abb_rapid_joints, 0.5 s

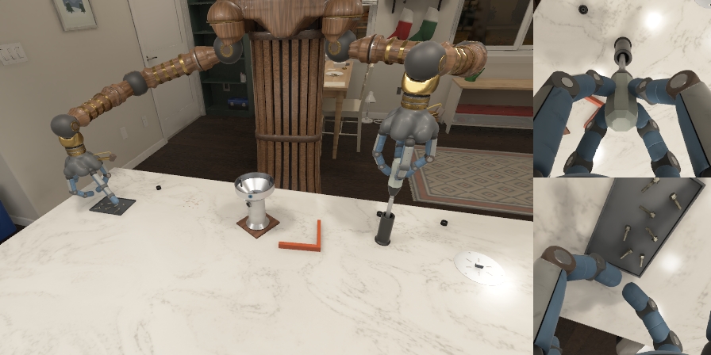R joints 79 74 -92 81 75 -86 25, 619 -677 820, 0 0 -100, 93 -37 0, 9, tips 0 -14 163, 144 0 160, 0 14 163, -146 0 158. L joints 64 87 -82 103 89 -98 -58, 664 400 1023, 0 -1 -100, 11 99 -1, 27, tips 0 23 178, 24 0 178, 0 -24 178, -23 0 178. Torso joints 289. Base. Camera 1384 189 1434, -83 -18 -53, -19 98 -5
T_ROB_R: MoveAbsJ [79.0,74.4,-91.8,80.9,74.7,-85.8,24.6], vmax, fine, tool0;
T_ROB_R: g_MoveTo 9.2;
T_ROB_R: Set_thumb [0.0,-14.4,163.0];
T_ROB_R: Set_index [143.8,0.0,159.6];
T_ROB_R: Set_middle [-0.1,14.4,163.0];
T_ROB_R: Set_ring [-145.6,0.0,157.7];
T_ROB_L: MoveAbsJ [64.0,87.1,-82.1,102.8,89.0,-97.7,-57.8], vmax, fine, tool0;
T_ROB_L: g_MoveTo 27.2;
T_ROB_L: Set_thumb [0.0,22.9,177.7];
T_ROB_L: Set_index [23.9,0.2,177.8];
T_ROB_L: Set_middle [0.0,-23.9,177.9];
T_ROB_L: Set_ring [-23.1,0.3,177.6];
Set_torso [289.1];
Set_base [0.0,0.0,0.0];

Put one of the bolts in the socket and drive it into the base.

T_ROB_R: MoveAbsJ [79.0,74.4,-91.4,81.0,74.7,-86.2,24.6], vmax, fine, tool0;
T_ROB_R: g_MoveTo 8.8;
T_ROB_R: Set_thumb [0.0,-14.3,163.0];
T_ROB_R: Set_index [147.0,0.0,156.4];
T_ROB_R: Set_middle [-0.1,14.5,163.2];
T_ROB_R: Set_ring [-145.8,0.3,157.5];
T_ROB_L: MoveAbsJ [58.8,96.8,-78.8,103.3,99.3,-99.1,-49.9], vmax, fine, tool0;
T_ROB_L: g_MoveTo 12.5;
T_ROB_L: Set_thumb [0.0,1.4,164.8];
T_ROB_L: Set_index [-6.9,0.0,157.9];
T_ROB_L: Set_middle [1.0,7.1,157.1];
T_ROB_L: Set_ring [6.8,-0.6,158.7];
Set_torso [286.2];
Set_base [0.1,0.1,0.0];
